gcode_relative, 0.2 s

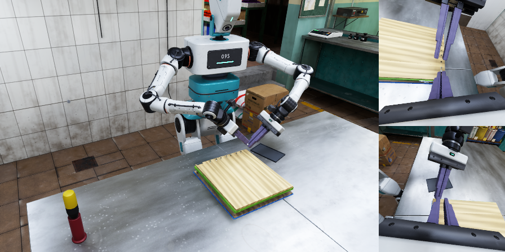R 483 -61 888, 0 70 -71, 100 0 0, 12. L 466 -14 843, -11 -65 -75, -93 -19 31, 2. Base. Camera 1407 -735 1555, -81 35 -47, 39 92 2

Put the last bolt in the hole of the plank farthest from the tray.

T2 G91 G1 X10.2 Y-16.9 Z5.1 A-4.8 B-10.7 C-5.3 S3.8
